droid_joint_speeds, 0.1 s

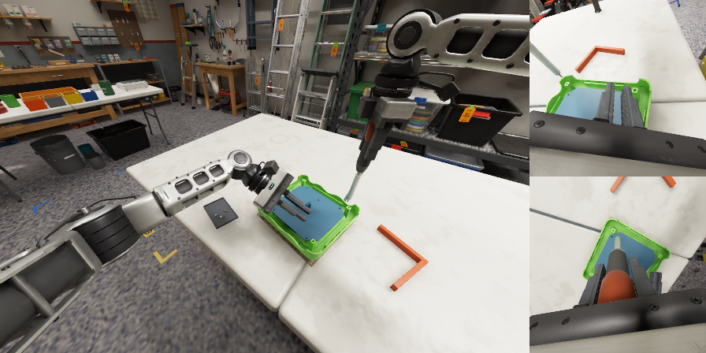R joints 123 51 -111 91 111 -95 141, 462 -285 265, -1 0 -100, -97 25 1, 35. L joints 65 7 -72 64 124 -72 71, 408 -138 121, -49 -76 -43, -62 65 -44, 11. Torso joints 344. Base. Head -6 38. Camera 126 -9 470, 78 -8 -62, -10 -99 0

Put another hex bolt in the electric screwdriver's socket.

[-0.07, -0.05, -0.26, -0.08, -0.03, 0.31, -0.09, 1.00, 0.20, 0.23, -0.04, 0.15, -0.39, -0.22, -0.81, 0.90, 0.000, 0.000, 0.000, 0.00, 0.00, 0.00]
